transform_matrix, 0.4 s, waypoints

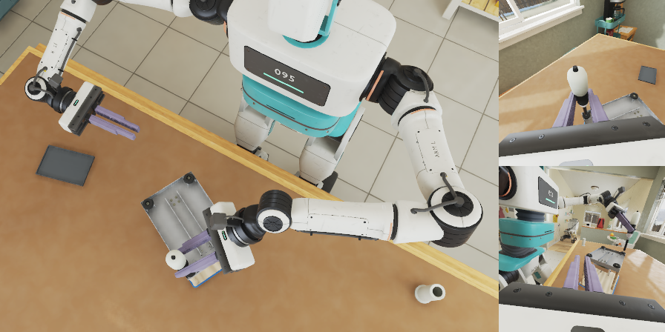R 369 -301 216, -9 99 -9, 100 9 0, 12. L 591 -4 299, 60 -51 -62, -65 -76 -1, 29. Base. Camera 624 176 1220, -30 -16 -94, -49 87 0
right matrix: -0.006 0.996 -0.089 0.369 0.094 0.089 0.992 -0.301 0.996 -0.002 -0.094 0.216; gripper: 0.012
left matrix: 0.466 -0.648 0.603 0.591 -0.405 -0.762 -0.506 -0.004 0.787 -0.008 -0.617 0.299; gripper: 0.029
base: 0.000 0.000 0.000

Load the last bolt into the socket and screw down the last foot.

right matrix: -0.006 0.996 -0.090 0.369 0.093 0.091 0.992 -0.301 0.996 -0.003 -0.093 0.216
left matrix: 0.466 -0.647 0.603 0.590 -0.403 -0.762 -0.507 -0.003 0.788 -0.007 -0.616 0.292; gripper: 0.019
